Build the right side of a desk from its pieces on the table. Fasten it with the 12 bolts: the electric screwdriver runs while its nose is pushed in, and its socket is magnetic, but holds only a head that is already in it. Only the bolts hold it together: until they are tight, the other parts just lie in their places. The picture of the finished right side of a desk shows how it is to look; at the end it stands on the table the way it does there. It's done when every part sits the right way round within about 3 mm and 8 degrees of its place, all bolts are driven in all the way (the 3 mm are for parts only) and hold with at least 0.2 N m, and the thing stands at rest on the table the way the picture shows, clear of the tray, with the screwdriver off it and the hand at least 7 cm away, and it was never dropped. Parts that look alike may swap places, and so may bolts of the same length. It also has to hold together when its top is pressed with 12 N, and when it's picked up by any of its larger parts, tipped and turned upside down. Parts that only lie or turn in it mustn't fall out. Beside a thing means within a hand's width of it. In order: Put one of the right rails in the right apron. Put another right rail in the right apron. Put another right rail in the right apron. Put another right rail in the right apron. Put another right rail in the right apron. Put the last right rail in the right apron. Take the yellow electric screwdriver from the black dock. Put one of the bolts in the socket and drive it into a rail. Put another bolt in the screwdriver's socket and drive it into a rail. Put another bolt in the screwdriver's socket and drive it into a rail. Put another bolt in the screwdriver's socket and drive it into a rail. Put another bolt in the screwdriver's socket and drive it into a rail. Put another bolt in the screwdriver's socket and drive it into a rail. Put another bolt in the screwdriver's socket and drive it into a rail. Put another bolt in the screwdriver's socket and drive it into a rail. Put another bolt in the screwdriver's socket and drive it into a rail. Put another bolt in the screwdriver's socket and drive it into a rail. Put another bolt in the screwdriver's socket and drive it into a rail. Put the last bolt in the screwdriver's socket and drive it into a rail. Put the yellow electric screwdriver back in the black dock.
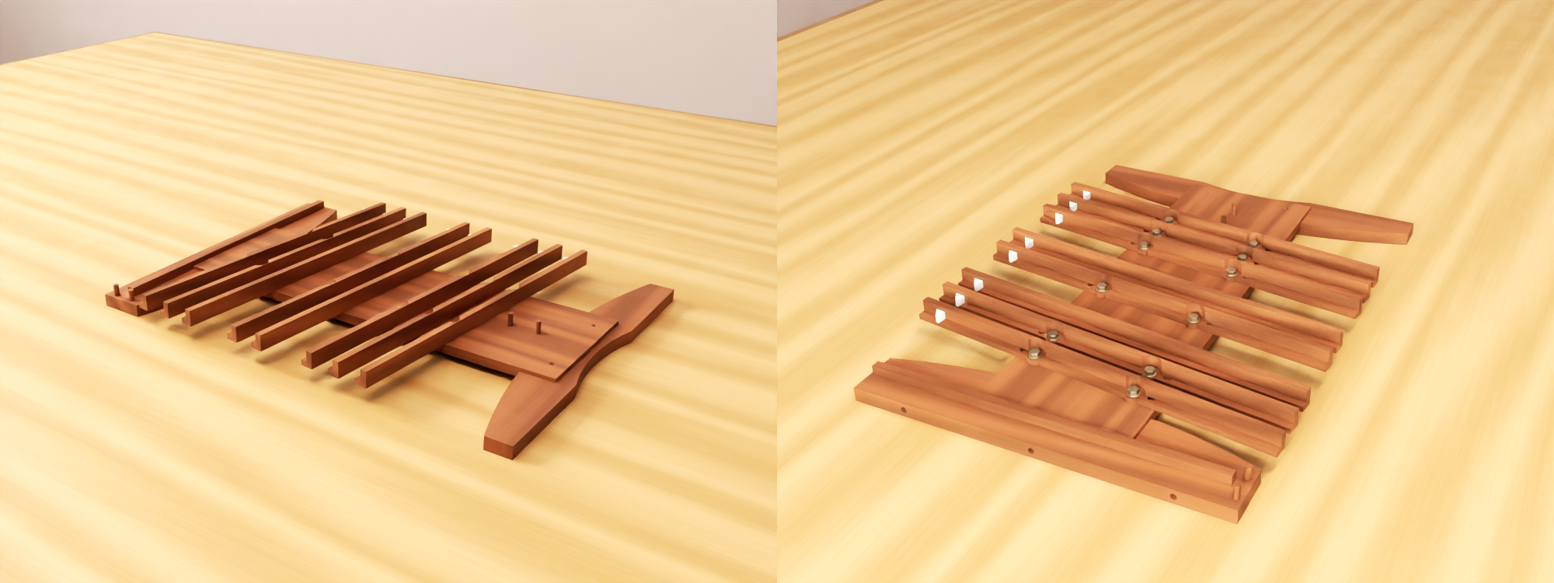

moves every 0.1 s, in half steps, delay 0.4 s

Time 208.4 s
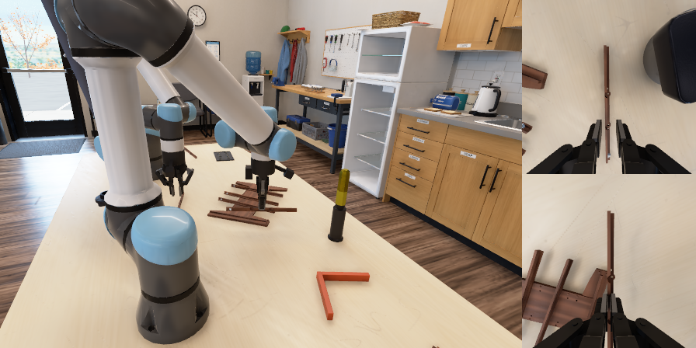C522 R504611462500600498499498400003 L429615488500600500401500489020

R478530534502516501500
R493540516
R499536506
R503522503
R504510502
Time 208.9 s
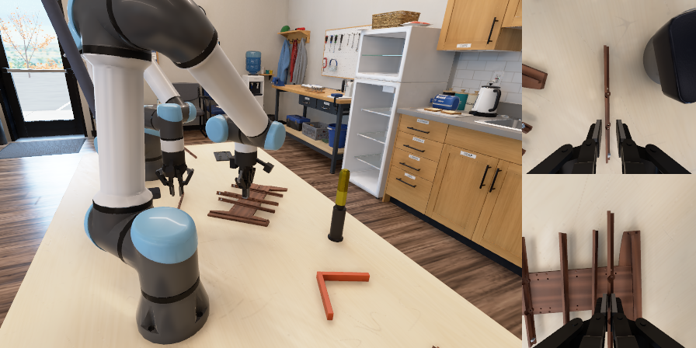C522 R491612481501600499465499406003 L429615488500600500401500489020

hold
hold
hold
hold
hold
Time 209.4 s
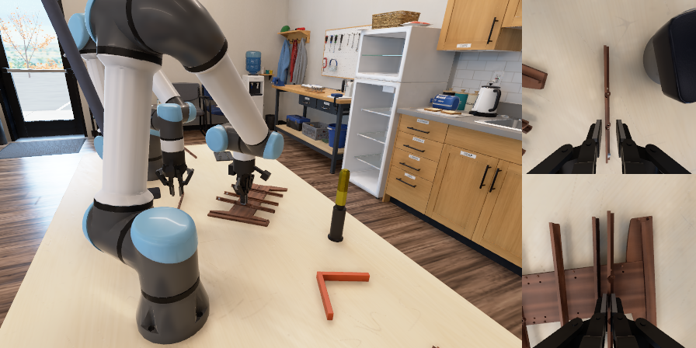C522 R489619485500600499461500408003 L429615488500600500401500489020

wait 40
R500502500
R500504500
R498504499
R500504500
R500504500
R500504500
hold
R500504500
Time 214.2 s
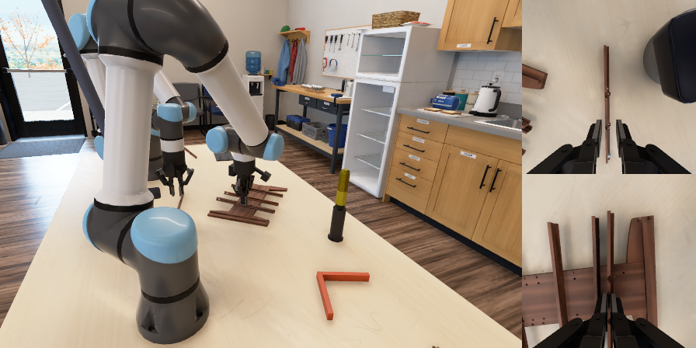C522 R489620485500600500461500408003 L429615488500600500401500489020

R500504500
R500504500
R500504500
R500506500
hold
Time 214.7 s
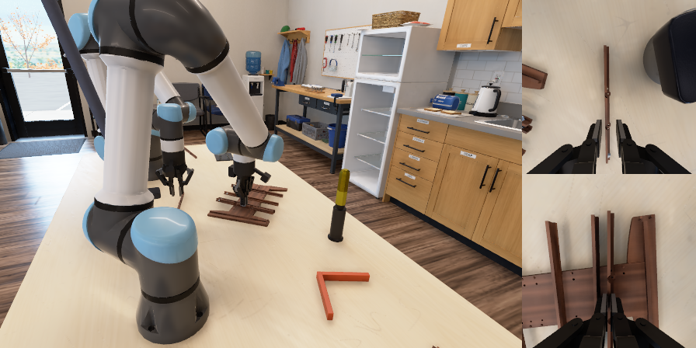C522 R489621485500600500461500408003 L429615488500600500401500489020

R500504500
R500504500
R500504500
hold
hold
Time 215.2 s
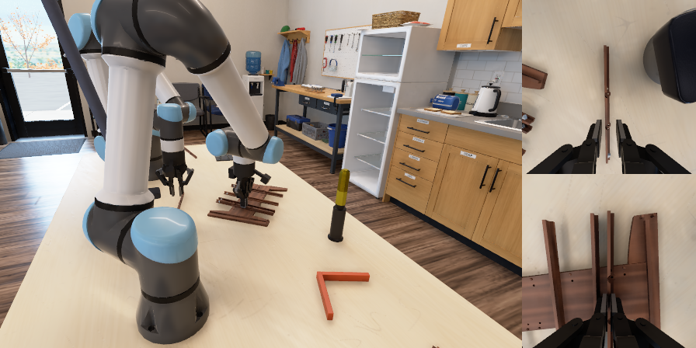C522 R489622485500600500461500408003 L429615488500600500401500489020

hold
hold
R500506500
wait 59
L502506501
L504518500
L505528498
L507532499500498500500
L506532501
L502526501
L500518500
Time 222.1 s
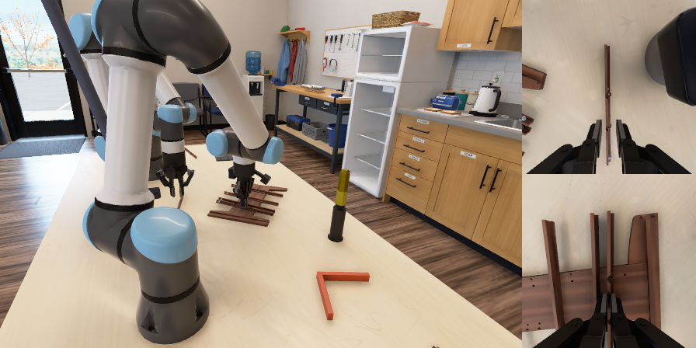C522 R489623485500600500461500408003 L429617488500600500401500489020

L501514498498500499500
L500510500
L500506500
L500502500
hold
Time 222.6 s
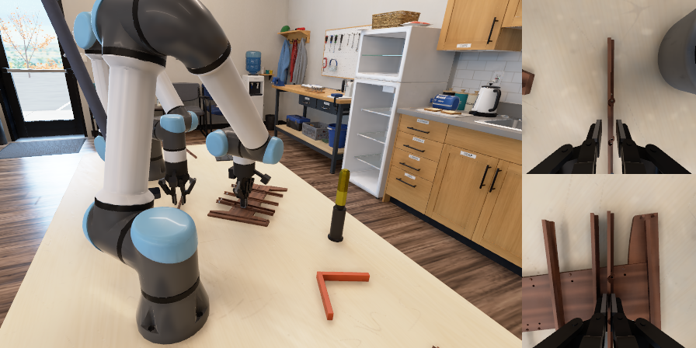C522 R489623485500600500461500408003 L430624488500600500401500488020

hold
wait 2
L500500500500500500486
hold
hold
L500500500500500500497
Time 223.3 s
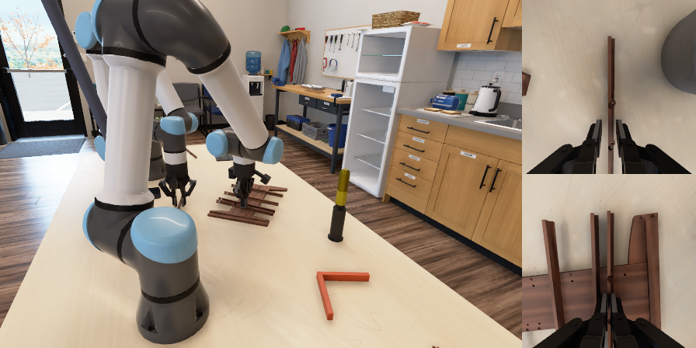C522 R489623485500600500461500408003 L430626488500600500401500488020

hold
hold
hold
hold
hold
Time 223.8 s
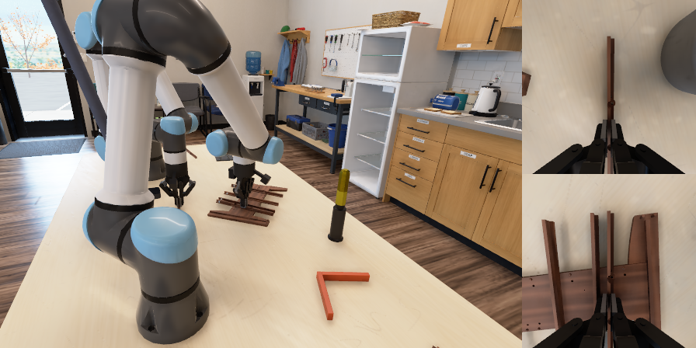C522 R489623485500600500461500408003 L430626488500600500401500488003

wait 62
R500506500500500500503
hold
R500500500
R500484500
R501466498 L500492500
R502450495 L500474500
R514448482500496500500 L502456501
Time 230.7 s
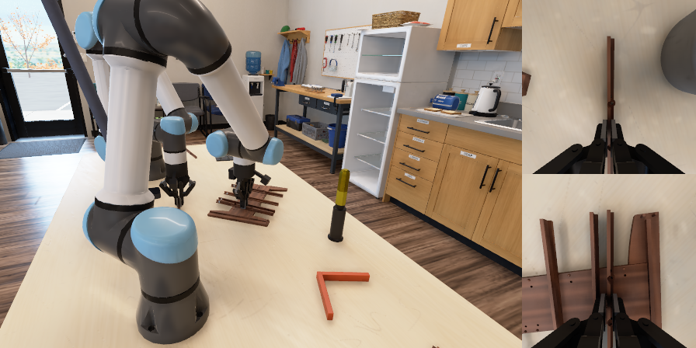C522 R489623485500600500461500408008 L430626488500600500401500488003

R535464450499486502500 L510444502
R549484423499480502500 L525446509502494501500
R552496416500480500500 L552462521502476501500
R555498415498478499500 L577476534499462502500
R556498413498478499500 L588490539499458502500
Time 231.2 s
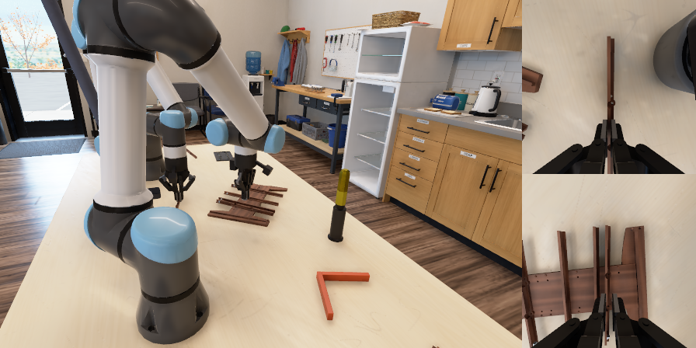C522 R492613481500600500464500407008 L431619488500600499401500488003

R558498412498478499500 L594498539502458501500
R556498413498478499500 L594500539503458499500
R555498415498480499514 L593500541501458498500
R557498416498480499500 L592498540501460498500
R560498413498478499500 L592498540501458498500
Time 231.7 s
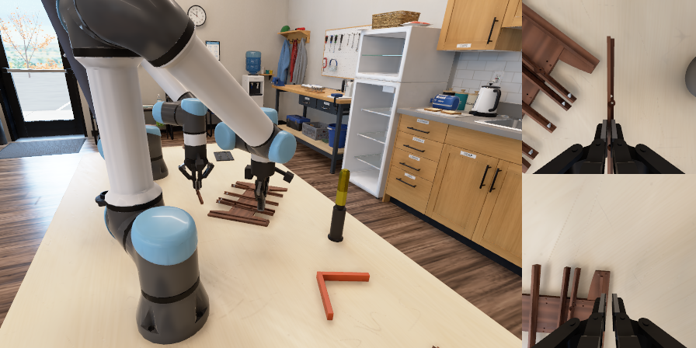C522 R506611458499600501483500401008 L448611495499600499408499461003

R561500415498478499500 L592496538501458498500
R563500416497478497500 L592496538501460498500
R562498414497478497500 L595498537501460498500
R558496414498480499500 L586502533501462498500
R556496413498480499500 L572512530501466498500
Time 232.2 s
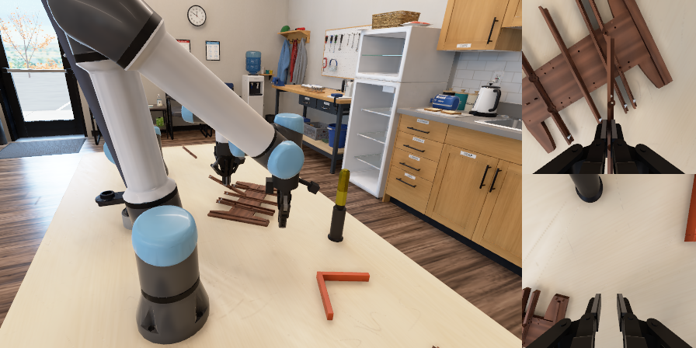C522 R522611435499600501503501400022 L474611506500600499430499429003

R557496411498478499500 L553524523501474498500
R556498411498478499500 L527536512
R556500413498478499500 L507538503
R557500411496478498500 L500532500
R558498414496480498500 L498520499
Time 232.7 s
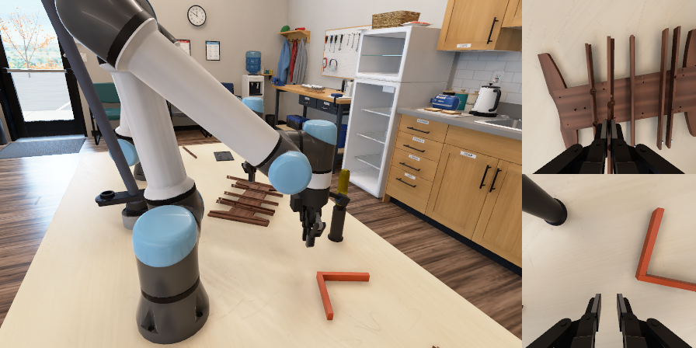C522 R538610411500600501524501403022 L496612516500600499459499409003

R555498415498480499500 L498510499
R556498413498478499500
R558498414498478499500
R559498415498480499500
R562498414498480499500
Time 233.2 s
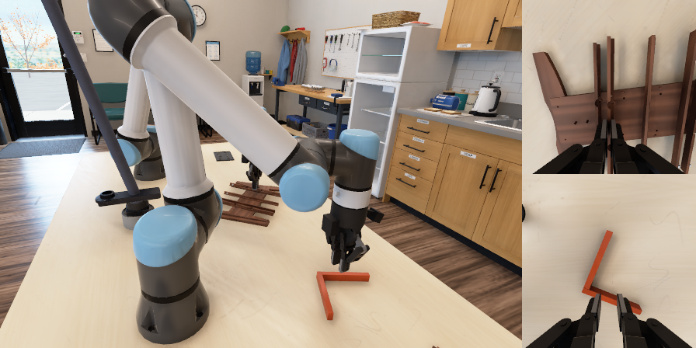C522 R552610387499600500543501409022 L498620517500600499461500408003

R563498412498478499500
R558498412499478497500
R556498413499480497500
R550502421498480499500
R540512439498484499500
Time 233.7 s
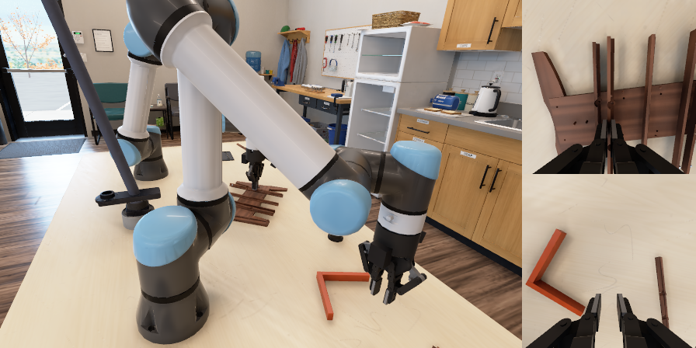C522 R568609364499600500560501420022 L498620517501600499461500408003

R524528465498492499500
R510538487
R503532497
R502522501
hold
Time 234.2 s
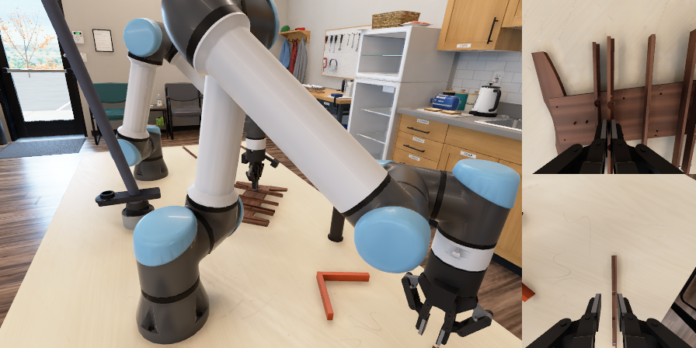C522 R581610344499600500573500432022 L498620517501600499461500408003

R499504502
hold
hold
hold
hold
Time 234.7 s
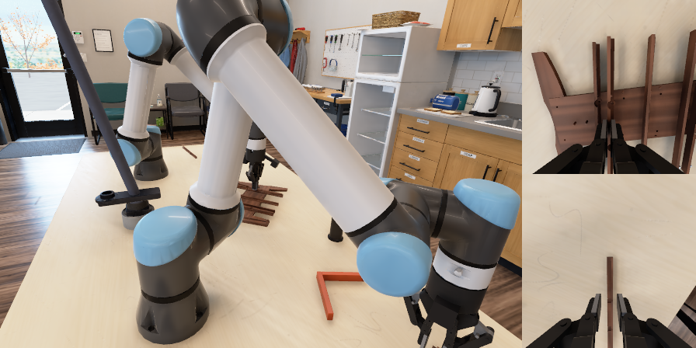C522 R582616343500600500573500432022 L498620517501600500461500408003

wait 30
L500500500501500503500
L501502498504500506500
L501502498506500507500
L500502500
hold
hold
hold
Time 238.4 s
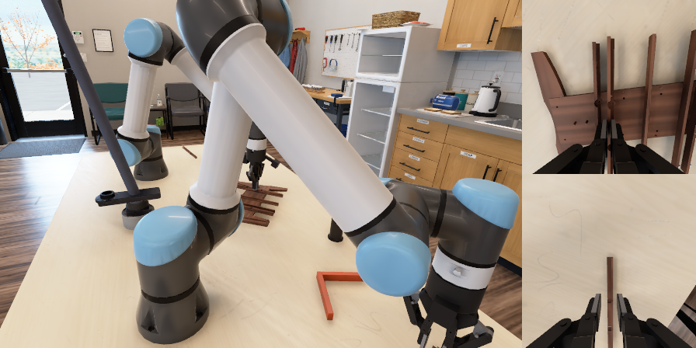C522 R582616343500600499573500432022 L499620517499600501461500408003

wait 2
L500502500
hold
L500502500
L500502500
L500504500
hold
L500502500
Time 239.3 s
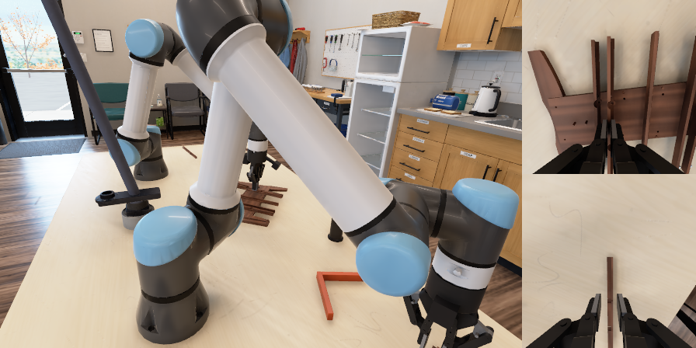C522 R582616343500600499573500432022 L499621517497600502461501408003

hold
L500502500
L500502500
L500504500
hold
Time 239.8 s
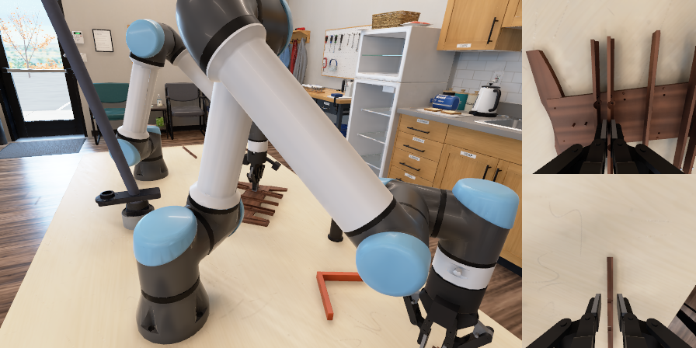C522 R582616343500600499573500432022 L499621517497600502461501408003

L500502500
L500502500
hold
L500502500
L500504500
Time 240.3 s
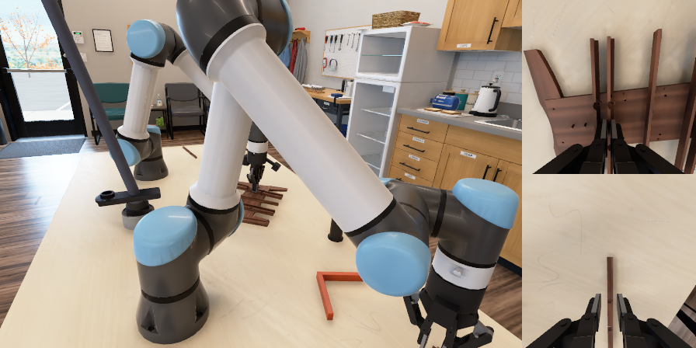C522 R582616343500600499573500432022 L499622517497600502461501408003

hold
hold
hold
hold
hold
hold
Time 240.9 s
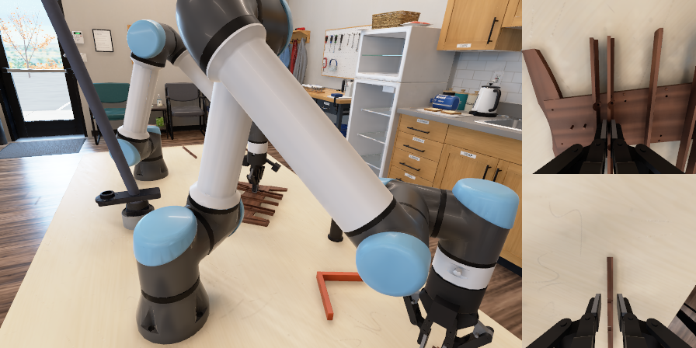C522 R582616343500600499573500432022 L499623517497600502461501408003

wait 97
R500510500
R501524498
R502536496
R502538496501498498500
R500530500
R500520500500500500500
R500514500
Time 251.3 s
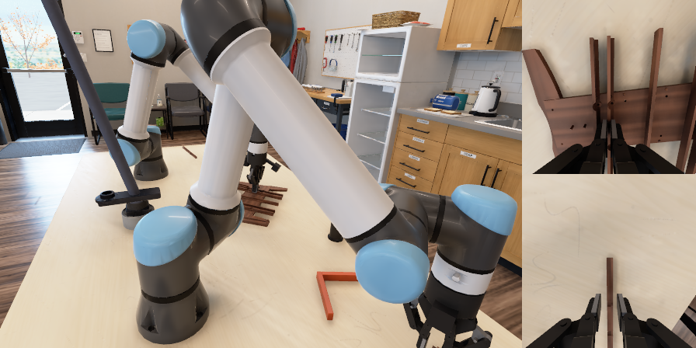C522 R582620343500600500573500432022 L499623517497600502461501408003

R500510500
hold
R499502502
hold
hold
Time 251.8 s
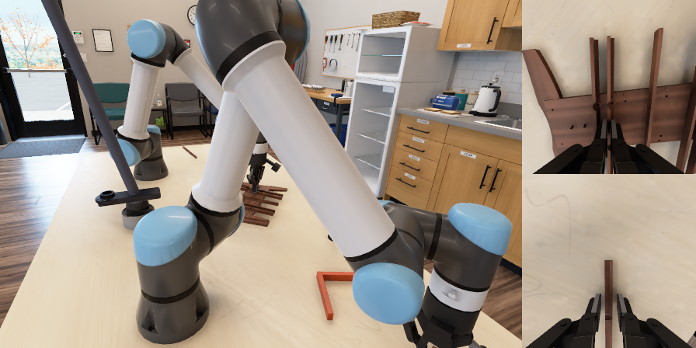C522 R582626343500600500573500432022 L499623517497600502461501408003

hold
hold
hold
R500500500500500500478
hold
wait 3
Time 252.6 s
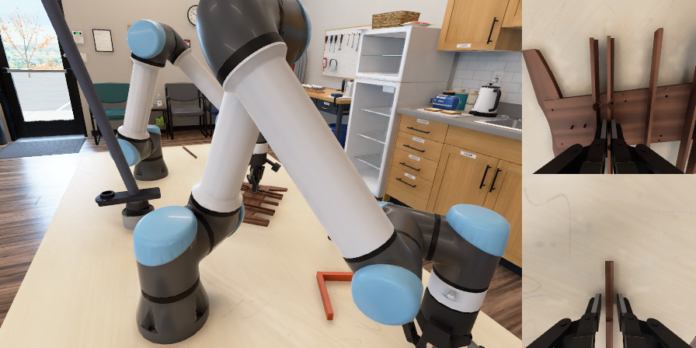C522 R582627343500600500573500432022 L499623517497600502461501408003

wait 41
L500500500500500500503
hold
hold
R501486498 L500490500
R501466498 L500476500
R498448504 L504458495499500502500
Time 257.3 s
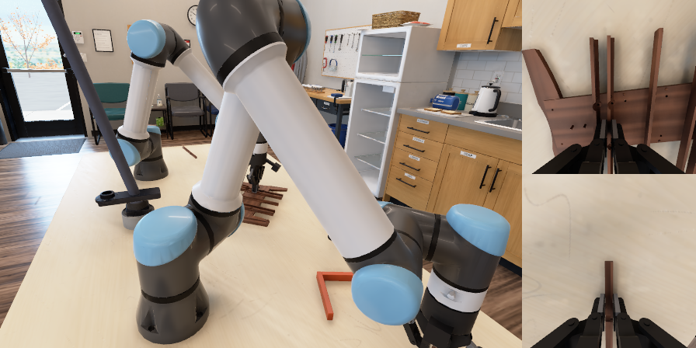C522 R582627343500600500573500432010 L498623517497600502461501408009

R494442513 L507444490496500505500
R481450533504510502500 L517446472482498521500
R465464559509526504500 L531456448465494539512
R455478578512534507500 L540462434453494552500
R451486588514534508500 L544462430450494554500
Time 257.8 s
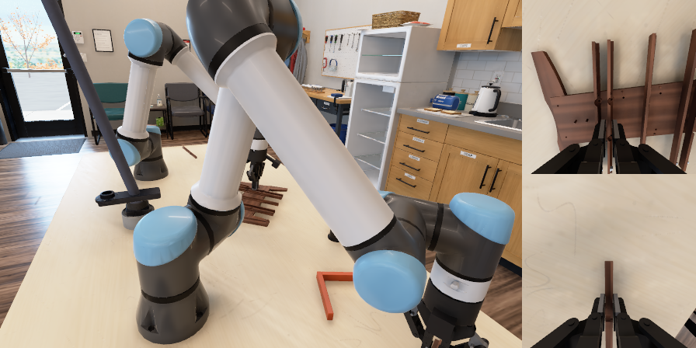C522 R582620343500600500573500432010 L499618516497600502461501408008

R447492590514536508500 L545462428449492556500
R447494590513536510500 L543460427449492556500
R447494590513534510500 L544462430449494556500
R449494591513534510500 L545466428448494558500
R452494590512534512500 L537472435453494553500
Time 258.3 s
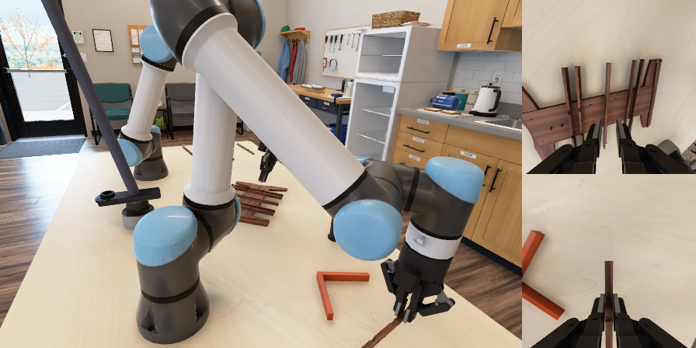C522 R573611359498600507556507418010 L507605503465589472471461412020

R451494588511534514500 L526478446460496546500
R450492589511536514500 L508488453472496534500
R450492589511534514500 L486502461486498516500
R449492591511534514500 L478506471
R449490591513534515500 L480506480
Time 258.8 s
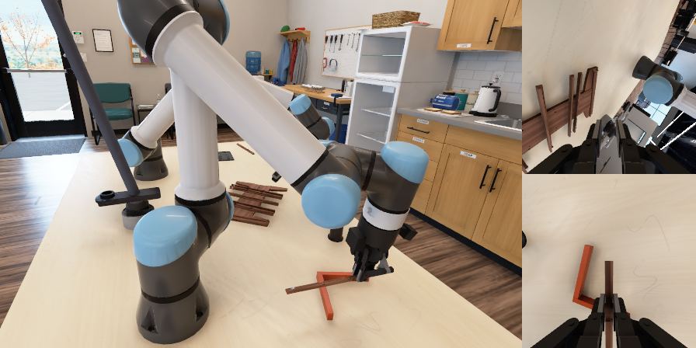C522 R559610384494598518526519405010 L518595484434544439505422438020

R450490589512534516500 L491504492
R450490589510532517500
R447492590510532517500
R447492590510532517500
R446492588512532518500
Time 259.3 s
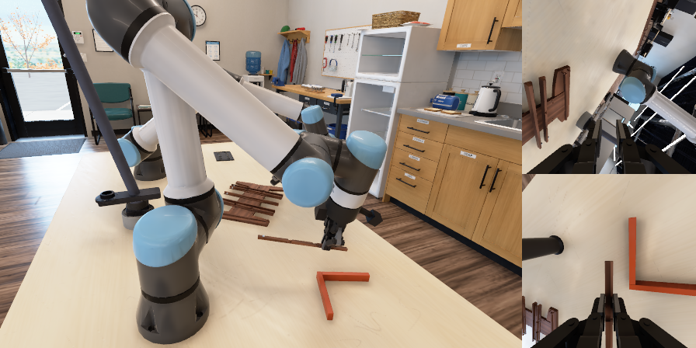C522 R545607408490595530491529405010 L516594475429526434517416448020

R446492588511532520500
R451490581509530519500
R451492577509528519500
R457494568508524517500
R467496560507520514500
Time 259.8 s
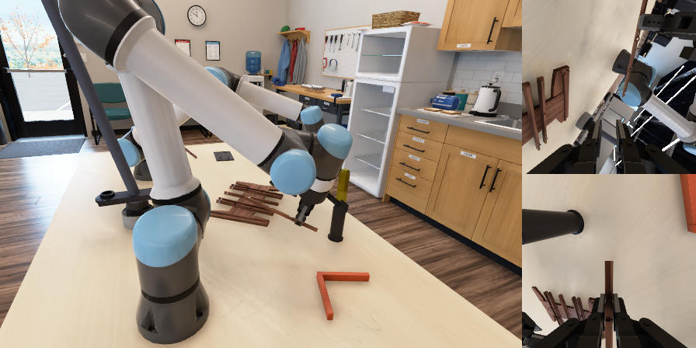C522 R531605432486590541458532415010 L515595474430526434517416448020

R475496546506516511500
R481494533505512509500
R489496521504508506500
hold
hold
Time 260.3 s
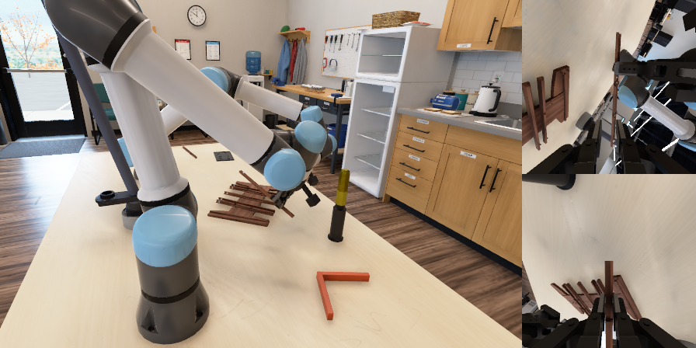C522 R519603452483585549434528430010 L515595474430526434517416448020

hold
hold
hold
hold
hold
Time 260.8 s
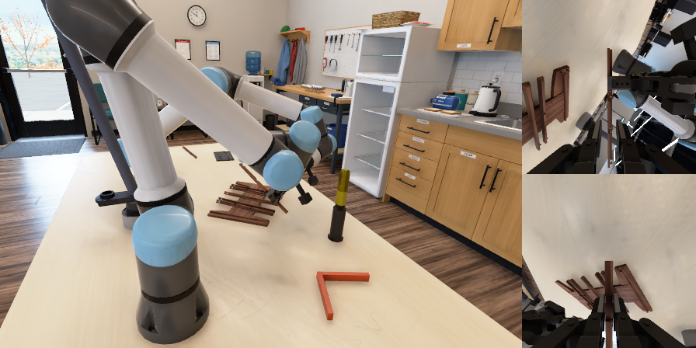C522 R516603457482583552429526435010 L515595474430526434517416448020

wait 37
L498500499
L489504491
L477508479499500502500
L473508477
L478506481
L481504483
L486504487
L492504494
hold
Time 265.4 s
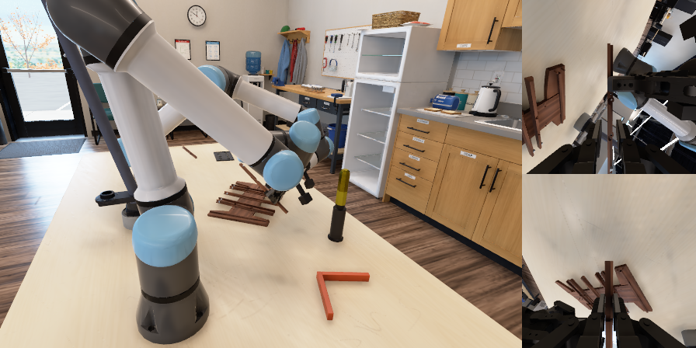C522 R516603457482583552429526435010 L512596471429525434518416448020

hold
hold
L500500500
hold
L500500500500500500486
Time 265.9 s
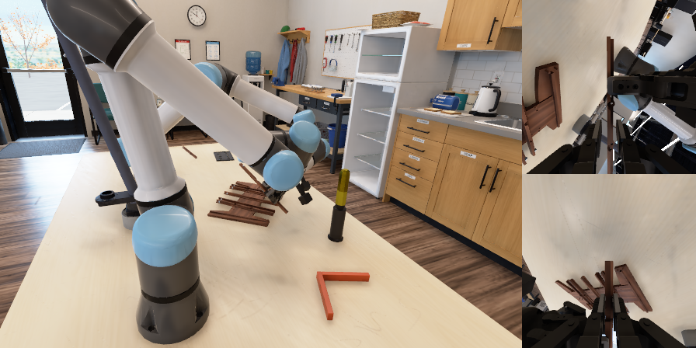C522 R516603457482583552429526435010 L508597468429525434518416448020

hold
hold
L500500500500500500497
hold
hold
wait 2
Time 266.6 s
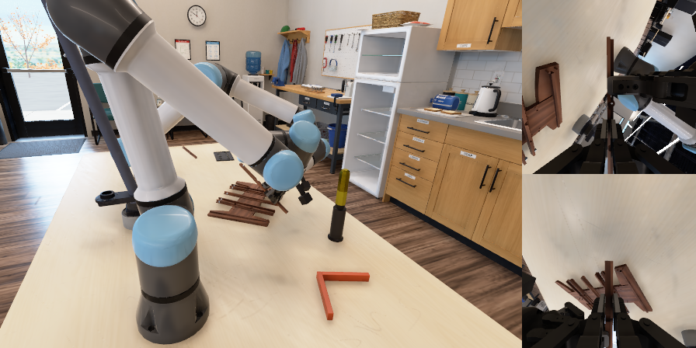C522 R516603457482583552429526435010 L508597468429525434518416448003

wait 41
R500500500500500500515
R500500500500500500512
hold
hold
R502492496
R506476487
R511460474 L505498504
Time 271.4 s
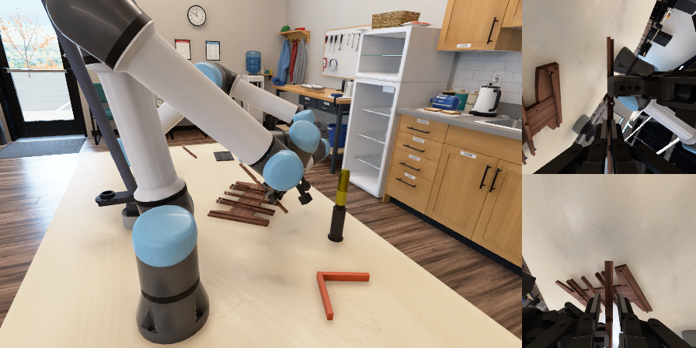C522 R516603457483583552429526435021 L508597468429525434518416448003

R516448463 L513494515
R519442458 L516496529504500495500
R521442452 L510502537513500486500
R521448452 L497512547524502471500
R516456459 L485520559535502456500
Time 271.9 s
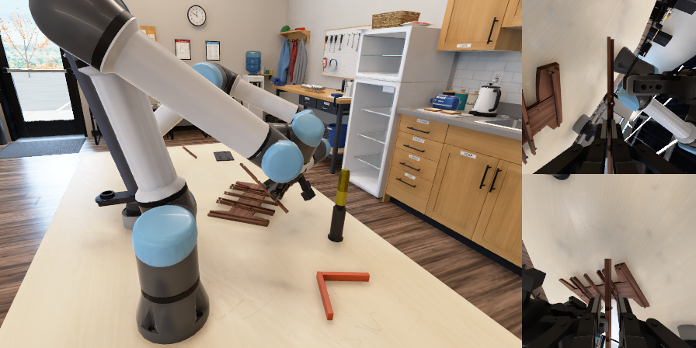C522 R518596453483583553429527435022 L509597469429525434518416448003

R509468469 L476526570542502449500
R507480479 L470528572546504444500
R506488487 L470528574547504442500
L470526574547504442500
L469526576549506443500
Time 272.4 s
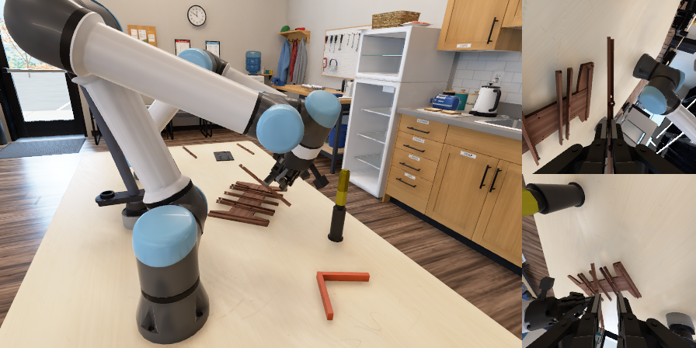C522 R522583441483583553429527435022 L508600482438554442498426433003

R500500500 L472524573551506444500
L476524564546504450500
L480528550537504460500
L486532533525504474500
L494540515512502488500
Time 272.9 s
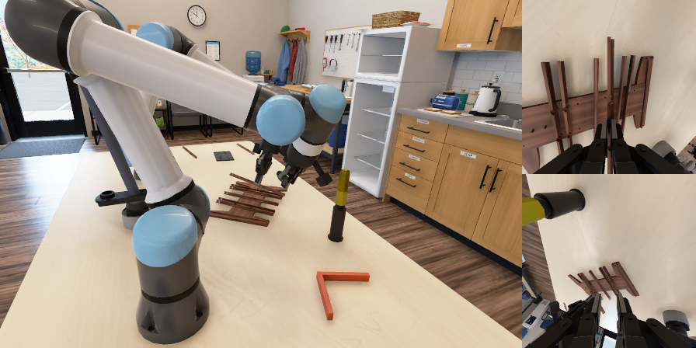C522 R523580439482583553429526435022 L501607502475594476468469411003

L498540504506500496500
L500532500
L502518501
hold
hold
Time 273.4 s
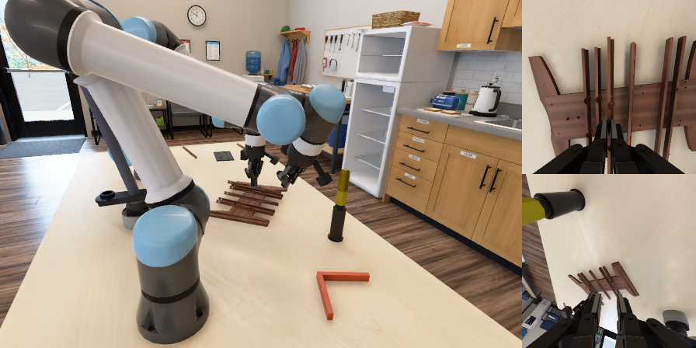C522 R523580439482583552429526435022 L497616512499600499462499408003

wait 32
L500502500
L500504500
hold
L500502500
L500502500
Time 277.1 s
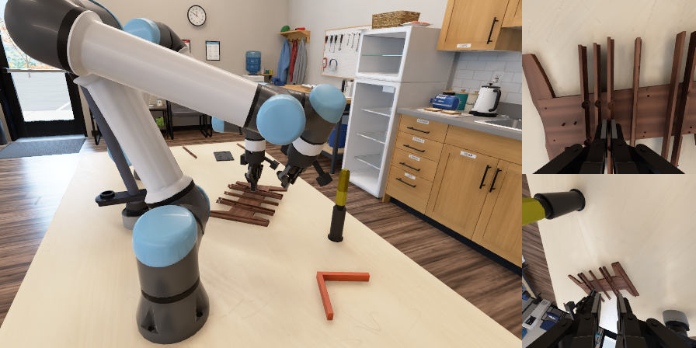C522 R523580438482583552429526435022 L497620512500600500462500408003

L500504500
L500504500
hold
L500502500
hold
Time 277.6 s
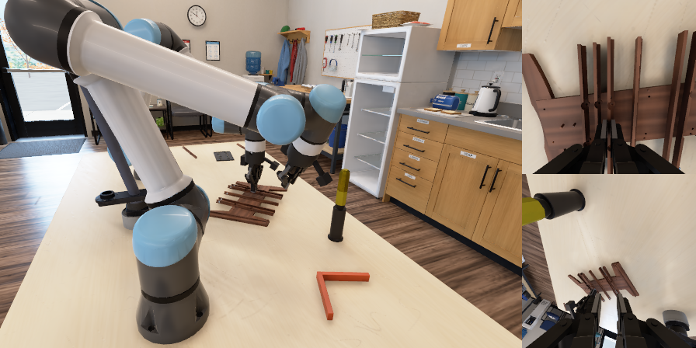C522 R523580438482583552429526435022 L497620512500600500462500408003

L500504500
hold
L500502500
L500502500
hold
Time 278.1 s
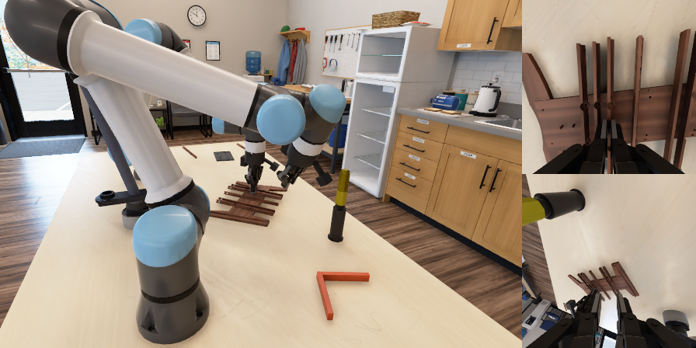C522 R523580438482583552429526435022 L497621512500600500462500408003

L500502500
L500502500
hold
L500502500
L500502500
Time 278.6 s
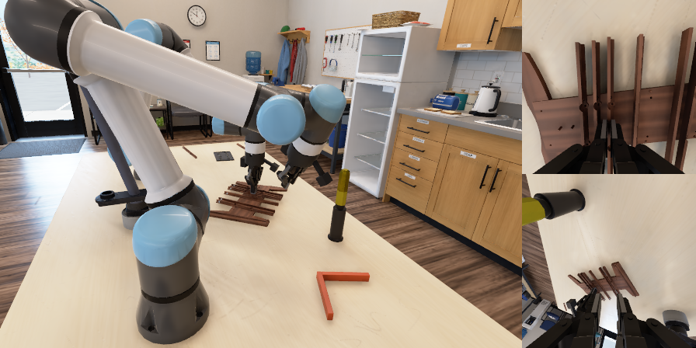C522 R523580438482583552429526435022 L497622512500600500462500408003

L500504500
hold
hold
L500502500
hold
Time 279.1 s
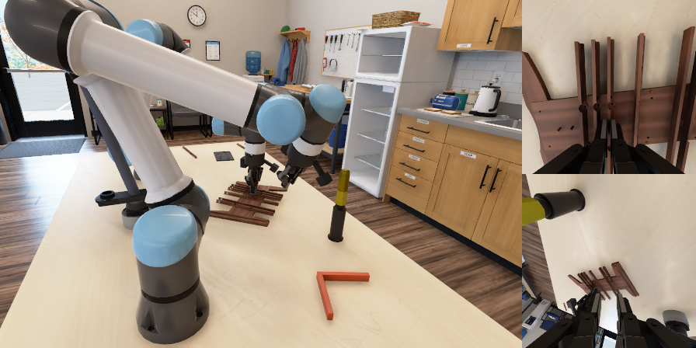C522 R523580438482583552429526435022 L497623512500600500462500408003

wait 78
L500502500500500500503
hold
L500498500
L500486500
L502470501
L502454510500506500500
